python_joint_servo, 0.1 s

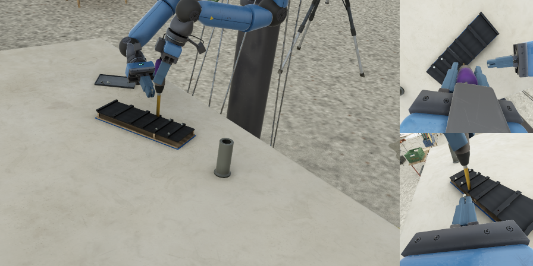R joints -14 3 54 82 -58 65, 411 61 73, 16 91 -39, 98 -18 0, 2. L joints -6 -9 109 9 -82 -27, 440 146 166, 29 -17 -94, -54 -84 -1, 38. Torso joints 816. Base. Camera 1222 1280 735, -57 -67 -48, -79 61 9
right.servo_j([-0.246, 0.058, 0.946, 1.430, -1.018, 1.133])
right.gripper.move(0.002)
left.servo_j([-0.101, -0.159, 1.905, 0.150, -1.430, -0.464])
left.gripper.move(0.038)
torso.move(0.816)
base.move(0.000, 0.000, 0.000)

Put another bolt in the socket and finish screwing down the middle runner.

right.servo_j([-0.246, 0.064, 0.939, 1.429, -1.018, 1.135])
right.gripper.move(0.000)
left.servo_j([-0.098, -0.157, 1.877, 0.153, -1.407, -0.470])
left.gripper.move(0.028)
